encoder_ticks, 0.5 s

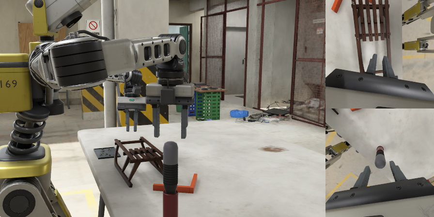R joints 132 86 -123 128 -83 96 -19, 312 -345 249, 0 0 -100, 87 -50 0, 56. L joints 70 59 -80 123 -88 76 -44, 336 153 153, -11 -32 -94, -96 27 2, 17. Torso joints 418. Base. Camera 22 -1134 447, 32 93 -16, 95 -32 0
3550,3031,648,3502,1109,3136,1830,56,2842,2718,1141,3448,1045,2914,1545,17,418,0,0,2048

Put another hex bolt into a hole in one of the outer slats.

3550,3031,648,3502,1109,3136,1831,56,2715,2936,1180,3331,1331,2883,1037,17,418,0,0,2048
